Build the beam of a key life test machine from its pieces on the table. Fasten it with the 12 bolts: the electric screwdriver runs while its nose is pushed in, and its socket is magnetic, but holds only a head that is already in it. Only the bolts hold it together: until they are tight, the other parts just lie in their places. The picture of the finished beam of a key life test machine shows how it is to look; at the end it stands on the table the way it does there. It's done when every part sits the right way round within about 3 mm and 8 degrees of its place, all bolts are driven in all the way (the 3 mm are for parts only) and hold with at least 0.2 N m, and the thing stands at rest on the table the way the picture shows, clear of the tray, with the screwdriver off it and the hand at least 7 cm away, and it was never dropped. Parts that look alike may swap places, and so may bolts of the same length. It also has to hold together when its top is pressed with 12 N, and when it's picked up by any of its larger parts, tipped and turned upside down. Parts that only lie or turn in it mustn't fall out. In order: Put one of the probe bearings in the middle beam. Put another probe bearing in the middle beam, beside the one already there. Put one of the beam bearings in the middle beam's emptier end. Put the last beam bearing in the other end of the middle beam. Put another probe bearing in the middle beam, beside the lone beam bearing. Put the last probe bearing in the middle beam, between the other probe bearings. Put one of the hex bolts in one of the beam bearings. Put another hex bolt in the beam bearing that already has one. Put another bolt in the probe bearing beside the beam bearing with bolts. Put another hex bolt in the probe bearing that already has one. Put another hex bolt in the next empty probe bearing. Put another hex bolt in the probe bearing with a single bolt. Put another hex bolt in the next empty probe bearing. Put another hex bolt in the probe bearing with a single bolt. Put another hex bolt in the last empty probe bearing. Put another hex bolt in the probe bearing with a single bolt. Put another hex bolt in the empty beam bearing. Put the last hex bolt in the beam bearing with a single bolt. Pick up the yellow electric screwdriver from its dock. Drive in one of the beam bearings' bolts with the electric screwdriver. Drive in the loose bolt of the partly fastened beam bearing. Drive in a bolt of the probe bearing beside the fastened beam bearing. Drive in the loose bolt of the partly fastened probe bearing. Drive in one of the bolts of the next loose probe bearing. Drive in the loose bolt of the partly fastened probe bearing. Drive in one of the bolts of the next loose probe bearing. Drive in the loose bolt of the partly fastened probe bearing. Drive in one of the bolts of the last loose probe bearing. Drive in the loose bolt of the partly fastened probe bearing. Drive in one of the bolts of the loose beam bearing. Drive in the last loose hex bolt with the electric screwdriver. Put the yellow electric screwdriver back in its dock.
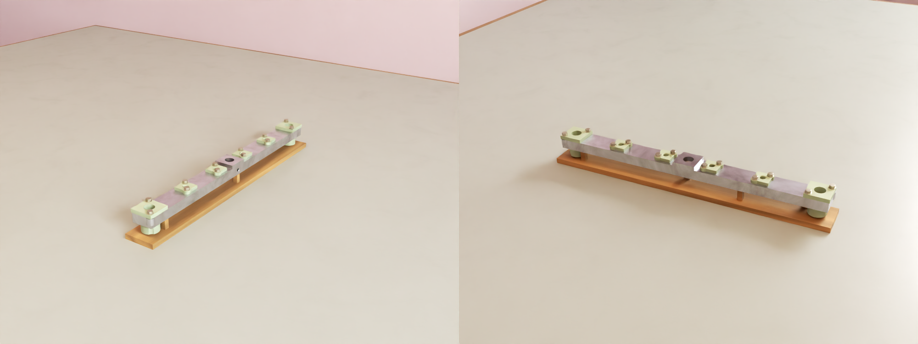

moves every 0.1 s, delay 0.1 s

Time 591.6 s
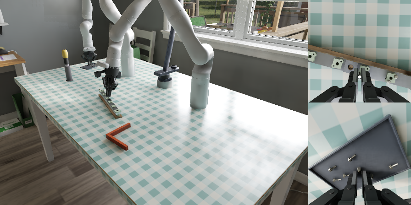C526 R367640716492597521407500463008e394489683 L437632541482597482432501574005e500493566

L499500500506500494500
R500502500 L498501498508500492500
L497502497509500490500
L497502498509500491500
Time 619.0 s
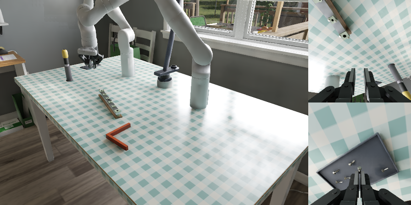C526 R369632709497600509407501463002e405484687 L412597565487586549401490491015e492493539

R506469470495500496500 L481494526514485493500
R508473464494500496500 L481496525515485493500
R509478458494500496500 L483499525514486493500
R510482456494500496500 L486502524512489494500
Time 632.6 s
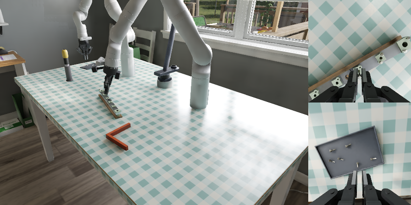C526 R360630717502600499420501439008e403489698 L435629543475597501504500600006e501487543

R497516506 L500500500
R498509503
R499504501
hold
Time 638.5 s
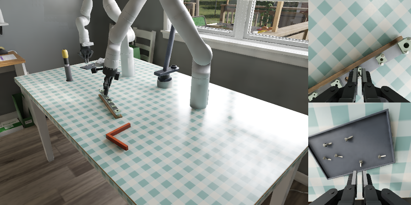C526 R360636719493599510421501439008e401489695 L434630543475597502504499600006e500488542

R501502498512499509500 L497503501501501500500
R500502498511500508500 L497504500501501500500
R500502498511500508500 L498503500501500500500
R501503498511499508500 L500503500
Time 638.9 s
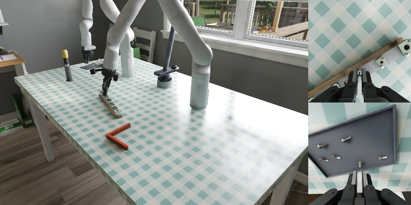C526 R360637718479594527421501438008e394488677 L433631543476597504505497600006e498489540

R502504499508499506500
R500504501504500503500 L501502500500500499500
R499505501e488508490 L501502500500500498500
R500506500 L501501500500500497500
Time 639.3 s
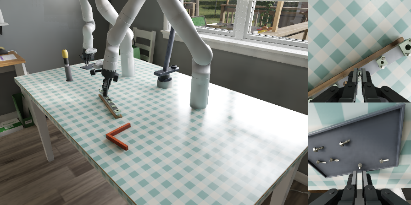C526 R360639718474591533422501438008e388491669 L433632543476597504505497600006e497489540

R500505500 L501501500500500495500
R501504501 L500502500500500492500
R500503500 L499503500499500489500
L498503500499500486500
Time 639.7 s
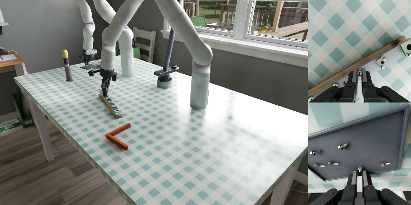C526 R360640718474591534422501438008e385493668 L432632543487599504505497600006e493492542

L498503500499500487500
L499502500500500491500
L499501500500500495500
hold
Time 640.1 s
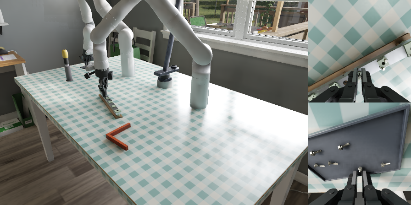C526 R360640718474591534422501438008e385493668 L432632543502600503504497600006e487498543

hold
hold
hold
R500502500500500500492
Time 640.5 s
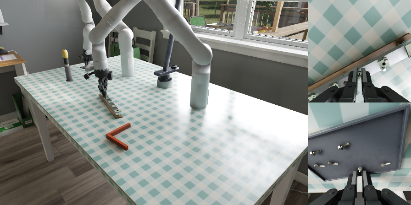C526 R360640718474591534422501438008e385493668 L432633543502600503504497600006e487498543

hold
L500501499
L499502499
L499503499
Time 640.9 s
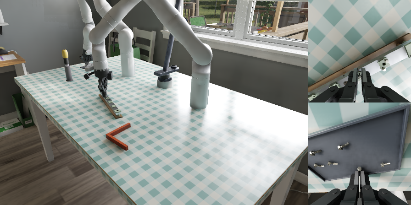C526 R360640718474590534422501438002e384493668 L432633543502600503504497600006e487498543

L499503500
hold
L500501501
hold
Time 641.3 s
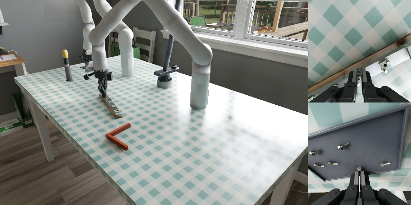C526 R360640718474590534422501438002e384493668 L432634543502600503504497600006e486499543

hold
hold
hold
hold
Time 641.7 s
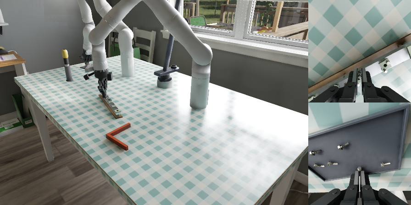C526 R360640718474590534422501438002e384493668 L432634543502600503504497600006e486499543

hold
hold
hold
hold
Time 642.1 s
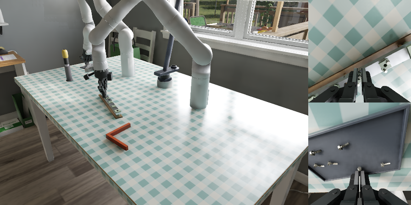C526 R360640718474590534422501438002e384493668 L432634543502600503504497600006e486499543

hold
hold
hold
hold
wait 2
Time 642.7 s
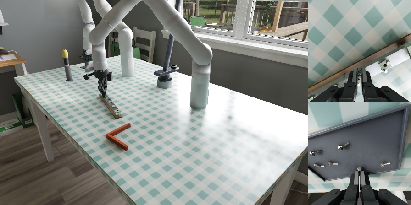C526 R360640718474590534422501438002e384493668 L432634543502600503504497600006e486499543

hold
hold
hold
hold
hold
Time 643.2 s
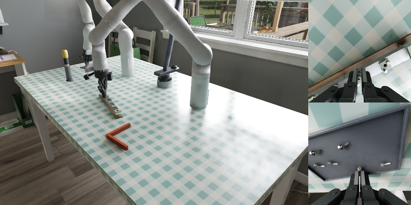C526 R360640718474590534422501438002e384493668 L432634543502600503504497600006e486499543

hold
hold
hold
hold
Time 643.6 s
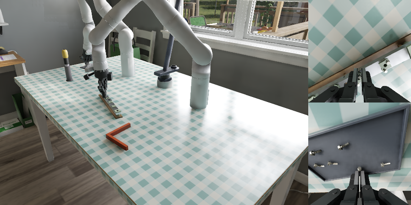C526 R360640718474590534422501438002e384493668 L432634543502600503504497600006e486499543

hold
hold
hold
hold
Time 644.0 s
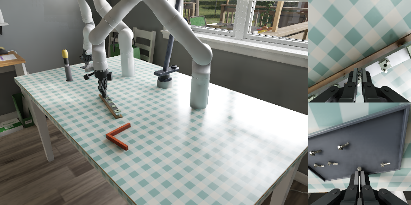C526 R360640718474590534422501438002e384493668 L432634543502600503504497600006e486499543

hold
hold
hold
hold
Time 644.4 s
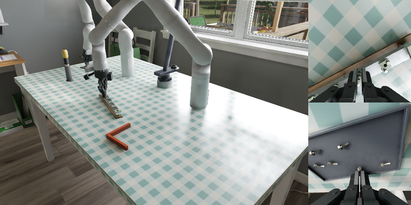C526 R360640718474590534422501438002e384493668 L432634543502600503504497600006e486499543

L500501500500500500515
L500501500500500500509
hold
L500500500
hold
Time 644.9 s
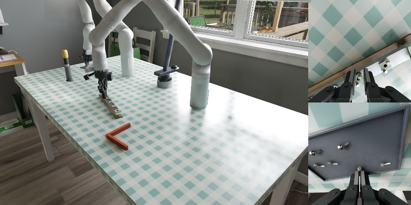C526 R360640718474590534422501438002e384493668 L432634543502600503504497600015e486499543

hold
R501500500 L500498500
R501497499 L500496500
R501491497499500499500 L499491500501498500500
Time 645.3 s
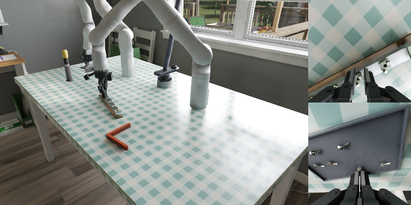C526 R360640718474591534422501438002e385493667 L432633543502600503504497600015e487498543

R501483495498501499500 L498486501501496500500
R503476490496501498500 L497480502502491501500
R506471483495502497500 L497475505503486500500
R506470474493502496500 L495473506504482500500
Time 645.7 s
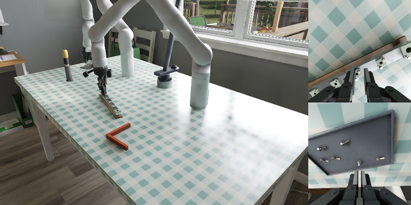C526 R361632714476592530421500439004e399483668 L431627544501600505495495600015e490495543

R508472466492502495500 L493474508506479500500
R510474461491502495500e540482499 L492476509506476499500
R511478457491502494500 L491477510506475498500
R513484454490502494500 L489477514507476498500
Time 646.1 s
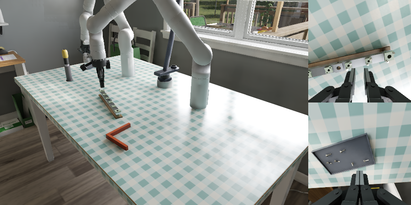C526 R365621700483596521419498441000e416475667 L428616547498599513463488592015e494492543

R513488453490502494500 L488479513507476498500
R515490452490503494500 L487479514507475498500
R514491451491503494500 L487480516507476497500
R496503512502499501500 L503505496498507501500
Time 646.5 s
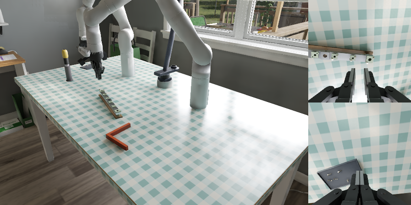C526 R371615680492599509417498445000e424472665 L423607553495598521432481571015e496491544

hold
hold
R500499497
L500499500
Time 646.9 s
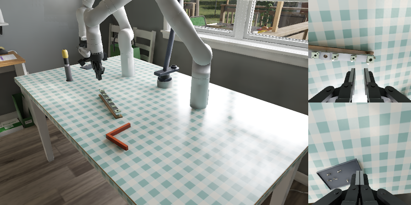C526 R369616686489599512418498443000e421473666 L424609551496598519440482578015e495491543

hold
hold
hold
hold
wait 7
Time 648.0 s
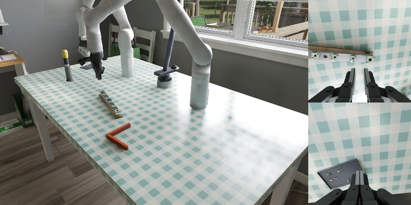C526 R369616686489599512418498443000e421473666 L424609551496598519440482578015e495491543

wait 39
R500500501500500500514
R499502504500500500509
R498503509
R496504515499500499500
R494504520498500498500
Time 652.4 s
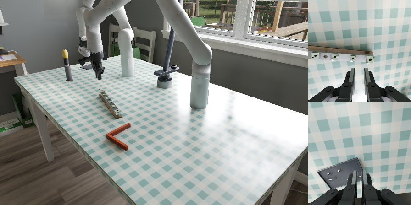C526 R369617689490599511418498443008e419474669 L424609551496598519440482578015e495491543

R492506526497500497500
R491508530497500497500
R490509533497500498500
R490509532497500497500
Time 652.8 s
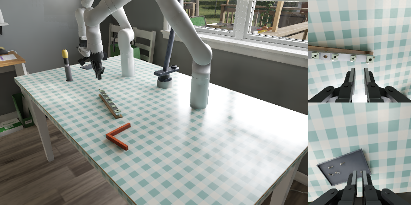C526 R365620700494600508418499443008e413478678 L424609551496598519440482578015e495491543

R490511532497500497500
R490514531497500497500
R493519527497501498500
R494521521498501498500
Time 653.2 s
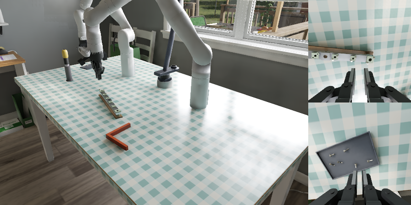C526 R362624712498600504418500443008e407483687 L424609551496598519440482578015e495491543

R496520514499500498500
R497516509
R499512504500500500500
R500507501
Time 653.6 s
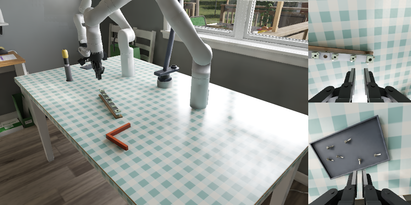C526 R360633719500600501417501444008e400490696 L424609551496598519440482578015e495491543

R500503500500500500500
hold
hold
hold
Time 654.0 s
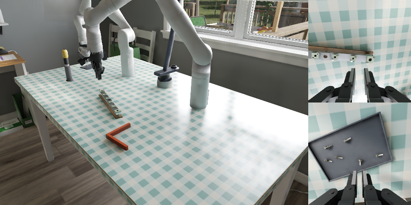C526 R360634719500600501417501444008e399491697 L424609551496598519440482578015e495491543

hold
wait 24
R500500500502500501500
R500502499506499504500
R500503498510498507500
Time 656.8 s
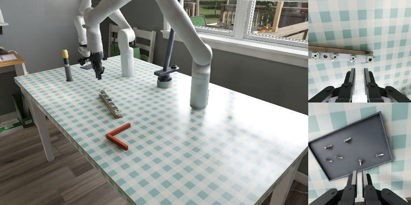C526 R359635719498600505418501443008e399490694 L424609551496598519440482578015e495491543

R502504497512499508500
R501503498512499509500
R500502497512498509500
R501503497512498508500
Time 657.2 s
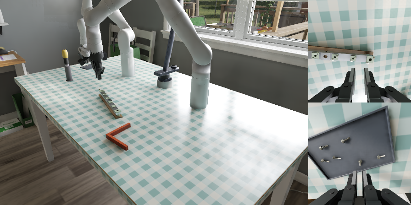C526 R360636718486597521419500442008e397487683 L424609551496598519440482578015e495491543

R501504496512499508500
R501504498511499508500
R500504498508499505500
R500505500
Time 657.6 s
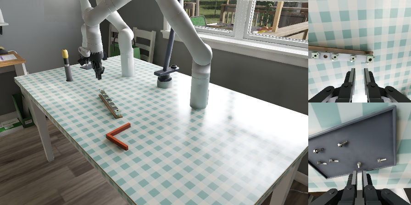C526 R360638717475591534420500440008e388490668 L424609551496598519440482578015e495491543

R501506500
R501506500
R500505500
R501504501
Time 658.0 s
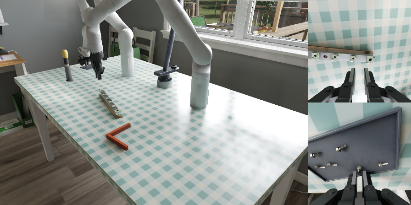C526 R360640717475591535420501440008e385493667 L424609551496598519440482578015e495491543

hold
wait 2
R501503501500500500495
hold
hold
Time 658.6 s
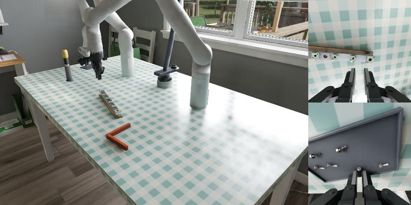C526 R360640717475590535420501440005e385493668 L424609551496598519440482578015e495491543

R501503500500500500495
hold
hold
hold
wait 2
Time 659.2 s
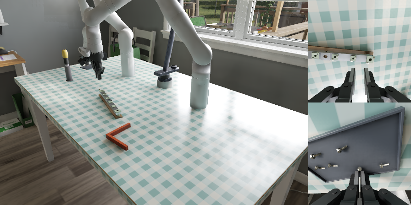C526 R360640717475590535420500440002e385493668 L424609551496598519440482578015e495491543

hold
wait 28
R500501500 L499500501500498500500
R500497500 L498499503501496500500
R501490497499500499500 L497497507502493499500
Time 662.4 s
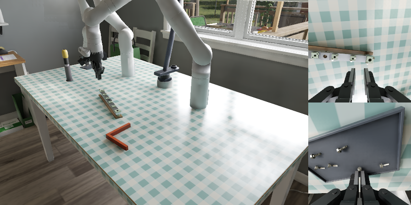C526 R361640717475590535420501440002e385492668 L424609552495598519438482577015e495491543

R502482494498500499500 L495494509503488499500
R504475488496500498500 L492491513504483500500
R507471482494501497500 L489489515505480500500
R508470475493501496500 L489487518506478499500
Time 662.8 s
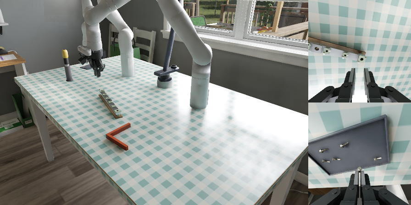C526 R362630712477593530420499440002e399483667 L420605557491597524422478559015e497490545

R510472467492500495500 L489487518507476498500
R511476461491500495500 L488485519508476499500
R512481458490501495500 L488486519508477499500
R513485455490501494500 L489486518508477498500
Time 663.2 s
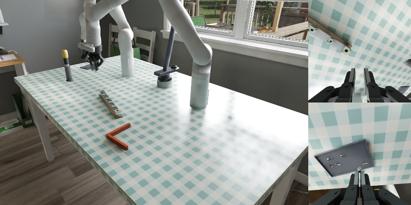C526 R367620697483597519419498441002e416475665 L415600565484594529407476526015e499489548

R513486452490500494500 L490486519509477497500
R513488451491500495500 L489487518509477497500
R513490451491500495500 L488489518510477497500
R513491450490500494500 L487491521510478497500
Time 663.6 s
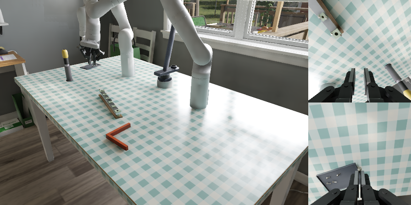C526 R373615677491599507419496442002e425472663 L411594573477591535403479490015e501488551

R513492449490500494500 L486494519510477496500
R513493449490500495500 L488498519510479496500e499503511
R514493450490500495500 L489503517510481497500
R514493451490501495500 L490506514508485498500
